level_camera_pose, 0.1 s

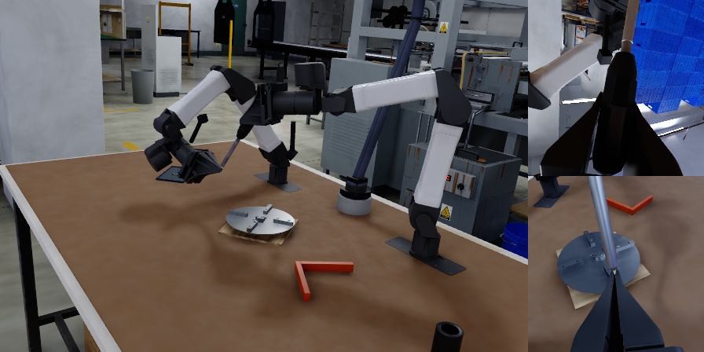R -99 396 1248, 65 36 -67, -65 -19 -74, 1. L -28 254 1216, -88 14 45, -45 -3 -89, 29. Camera 531, 2 31 95, 100 -6 0
R475599562565536433435481426001 L493563554412514545455497411029

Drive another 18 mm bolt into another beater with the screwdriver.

R475599562564538433434483427000 L493564554412514544455497411018
